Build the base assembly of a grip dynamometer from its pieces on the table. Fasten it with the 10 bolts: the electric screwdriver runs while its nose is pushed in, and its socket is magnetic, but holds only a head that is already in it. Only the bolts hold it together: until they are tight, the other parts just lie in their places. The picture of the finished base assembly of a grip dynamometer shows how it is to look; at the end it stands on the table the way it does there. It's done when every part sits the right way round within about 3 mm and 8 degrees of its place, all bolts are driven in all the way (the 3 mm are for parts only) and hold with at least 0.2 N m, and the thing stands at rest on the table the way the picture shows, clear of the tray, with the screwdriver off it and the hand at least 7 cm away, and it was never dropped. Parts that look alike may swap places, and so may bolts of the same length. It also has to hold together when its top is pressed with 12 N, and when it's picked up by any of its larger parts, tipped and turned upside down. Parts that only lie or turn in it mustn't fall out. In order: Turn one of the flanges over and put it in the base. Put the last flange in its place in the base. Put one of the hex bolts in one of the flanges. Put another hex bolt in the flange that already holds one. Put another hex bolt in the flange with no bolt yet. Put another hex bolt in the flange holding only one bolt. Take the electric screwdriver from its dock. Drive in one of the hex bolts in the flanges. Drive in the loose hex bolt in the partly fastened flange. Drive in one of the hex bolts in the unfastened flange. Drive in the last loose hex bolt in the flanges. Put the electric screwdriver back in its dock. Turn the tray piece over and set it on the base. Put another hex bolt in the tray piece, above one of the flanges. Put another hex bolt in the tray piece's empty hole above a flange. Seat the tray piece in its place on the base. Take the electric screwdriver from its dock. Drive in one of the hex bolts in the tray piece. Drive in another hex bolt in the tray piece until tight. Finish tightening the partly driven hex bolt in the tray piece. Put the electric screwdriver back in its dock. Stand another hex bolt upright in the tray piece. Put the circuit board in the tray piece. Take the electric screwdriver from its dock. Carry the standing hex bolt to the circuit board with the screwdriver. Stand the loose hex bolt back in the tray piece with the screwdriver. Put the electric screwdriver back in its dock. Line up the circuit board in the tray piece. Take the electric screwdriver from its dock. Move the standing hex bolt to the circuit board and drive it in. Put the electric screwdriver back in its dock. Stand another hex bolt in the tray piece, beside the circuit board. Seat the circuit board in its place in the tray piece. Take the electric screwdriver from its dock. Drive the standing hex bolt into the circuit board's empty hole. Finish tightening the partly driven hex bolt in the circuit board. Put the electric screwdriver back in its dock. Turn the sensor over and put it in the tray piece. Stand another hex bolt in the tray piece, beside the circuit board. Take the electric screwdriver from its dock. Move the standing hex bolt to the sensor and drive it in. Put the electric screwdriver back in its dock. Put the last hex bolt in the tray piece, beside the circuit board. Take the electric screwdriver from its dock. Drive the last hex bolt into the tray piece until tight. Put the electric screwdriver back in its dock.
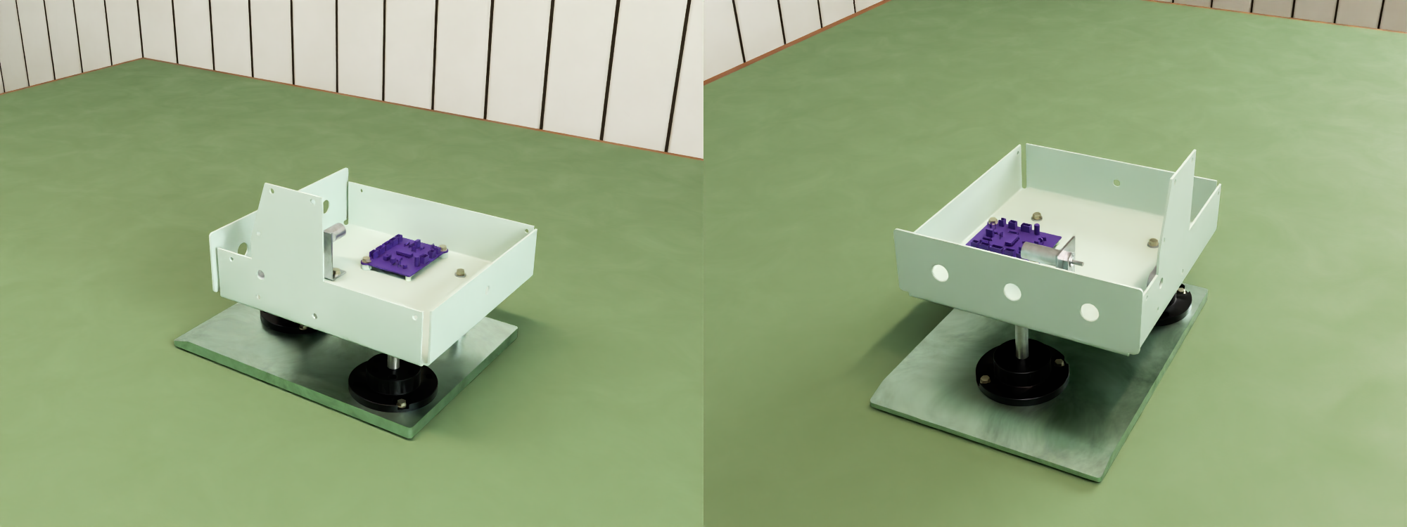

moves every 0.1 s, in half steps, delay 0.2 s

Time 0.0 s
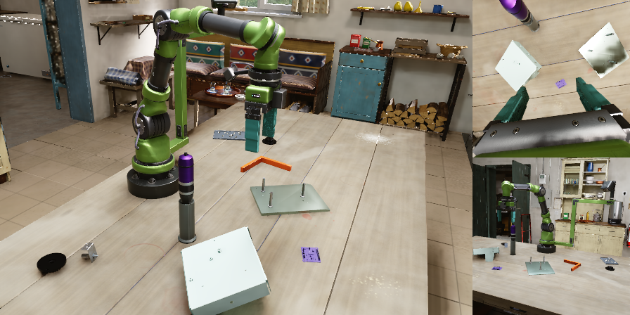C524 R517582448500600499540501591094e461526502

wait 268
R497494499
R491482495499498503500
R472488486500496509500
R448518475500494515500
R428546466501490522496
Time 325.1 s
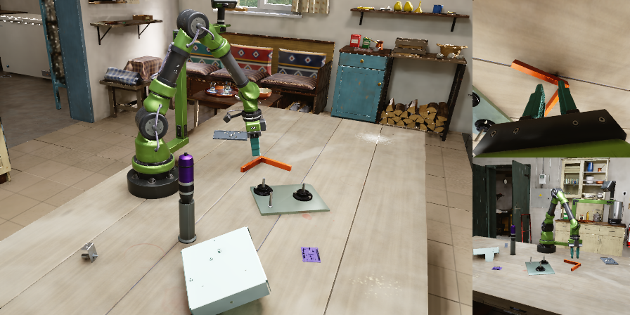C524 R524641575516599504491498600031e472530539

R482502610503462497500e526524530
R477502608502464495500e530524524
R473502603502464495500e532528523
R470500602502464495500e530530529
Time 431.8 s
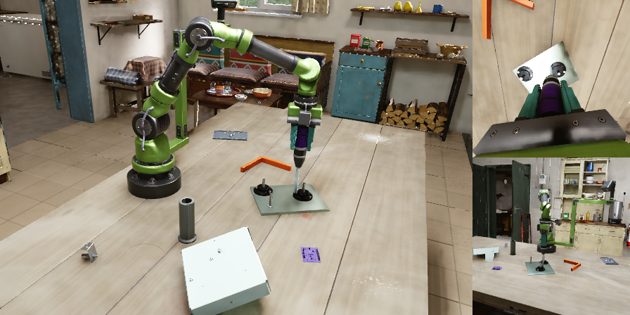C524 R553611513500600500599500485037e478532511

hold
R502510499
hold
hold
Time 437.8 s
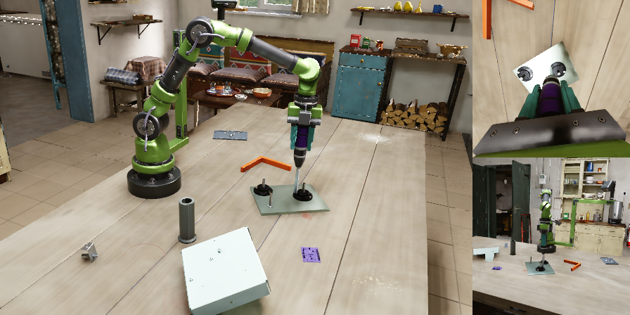C524 R553610512500600500599500485037e478531516

R516472441514514518500
R528488429518516521500
R548496440513508514500
R566496461506498504500
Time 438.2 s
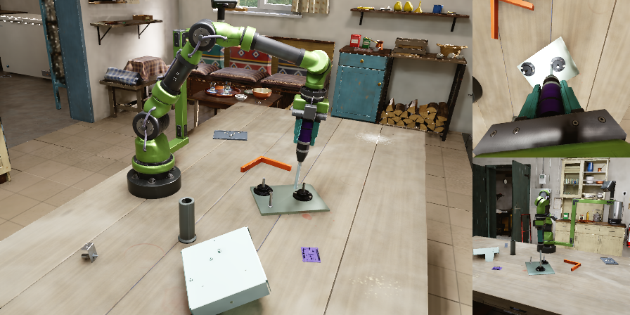C524 R555604504491599508597510478037e486537510

R562496497499488498500
R547500523495482493500
R525508528495486493500
R507516517
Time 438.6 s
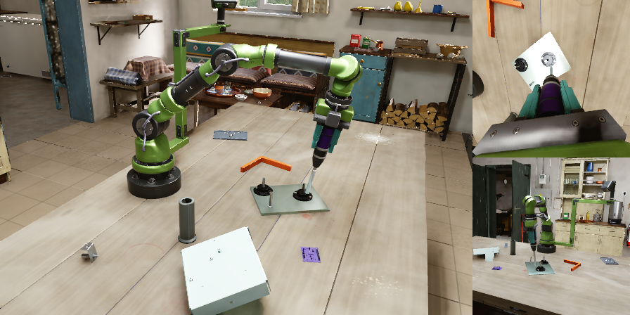C524 R568604499487599510598514483037e499549508

R498514505
hold
hold
hold
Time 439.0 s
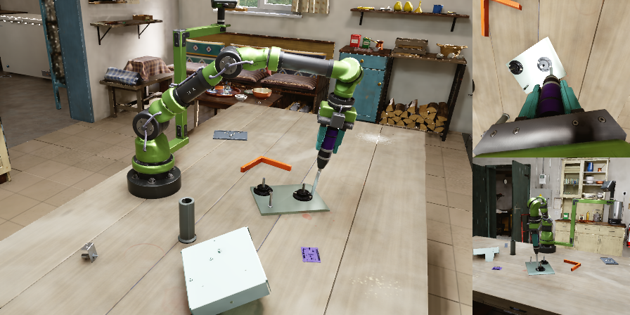C524 R569607501489599509598513486037e498549509

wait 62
R501504502
R500510504
R500510504
hold
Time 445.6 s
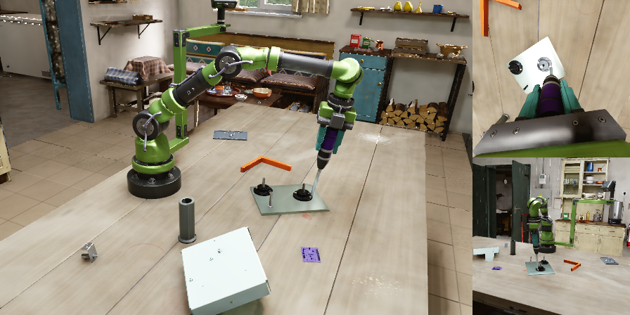C524 R569608501489599509598513485037e498549509

R498500501
R496500502
R496500502
R496498502
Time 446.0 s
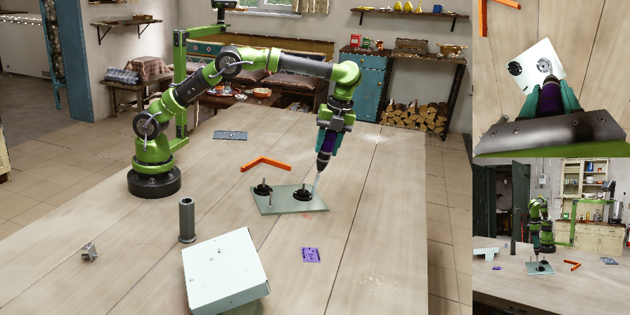C524 R568609502489599509598513485037e498548509

R496500502
R497500503
R493500505498498501500
R492498506497498497500
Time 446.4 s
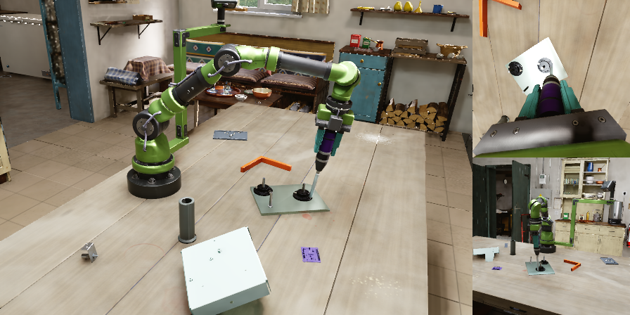C524 R568609502489599508598513485037e497547509

R488500507496500495500
R487500510495500493500
R488500512495500493500
R488500512494500492500
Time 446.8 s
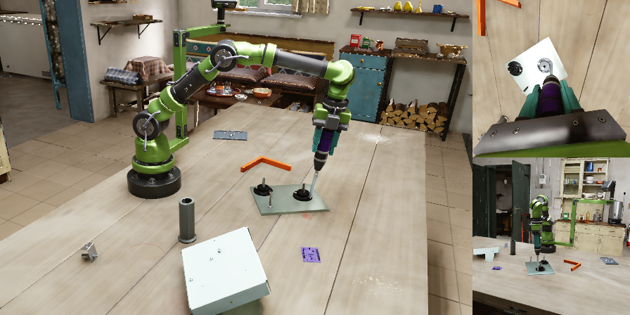C524 R566609503493600505599508485037e493542511

R485502511494500492500
R487502510496500491500
R492502508
hold
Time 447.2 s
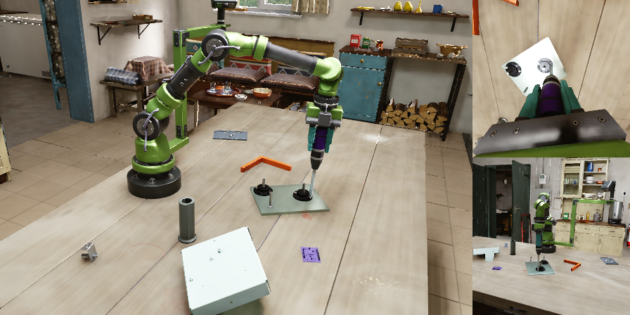C524 R563609506501600500599499485037e487537513

hold
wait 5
R499504503502500499500
R499508503
R500510500
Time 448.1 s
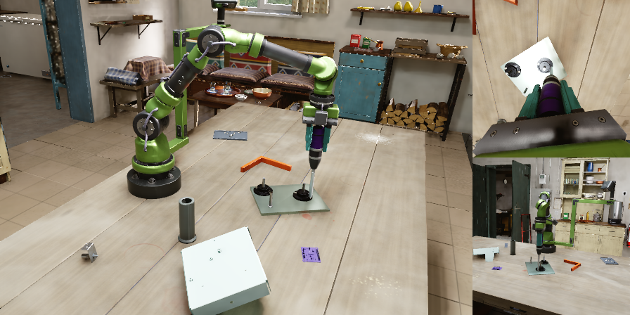C524 R563609506501600499599499485037e486536513

R500512500503500501500
R500512500
hold
R503508501
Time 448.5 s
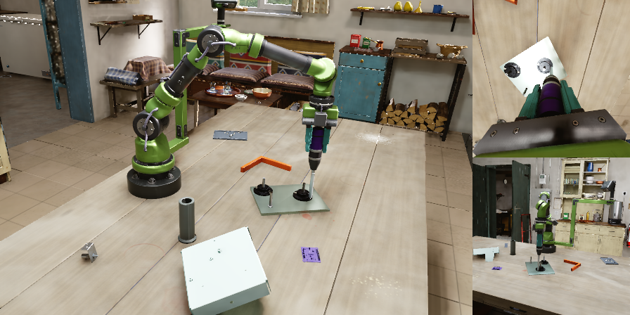C524 R563610506501600498599499485037e486536513

hold
R502510504
R500508504
R498508505
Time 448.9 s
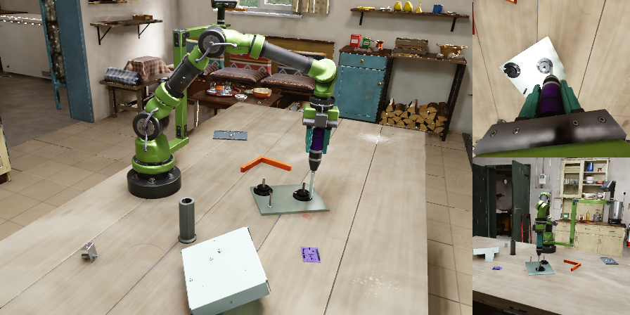C524 R563610506501600498599499485037e487537513

R497508503
R497508503
R496508502
R496508500
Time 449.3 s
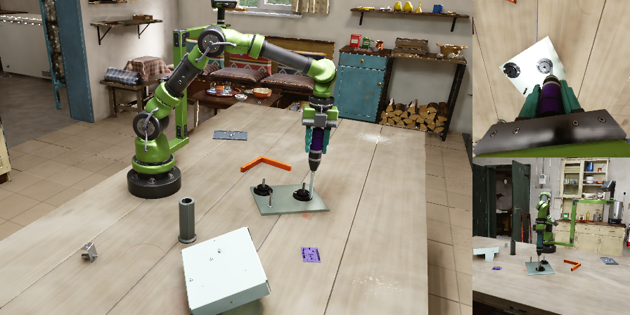C524 R563611506501600498599498486037e486536514

hold
R497510499
R499510498
R501510497
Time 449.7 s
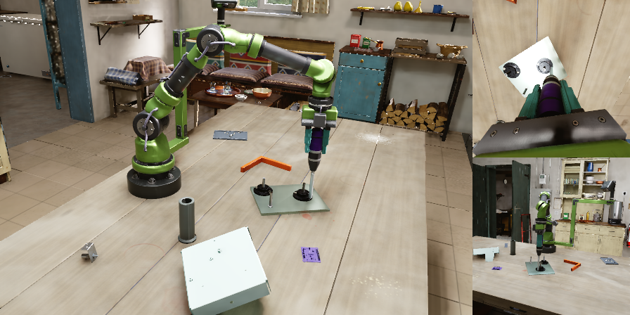C524 R562611506502600498599498486037e486536513

hold
R502510499
R503508501
R501508502
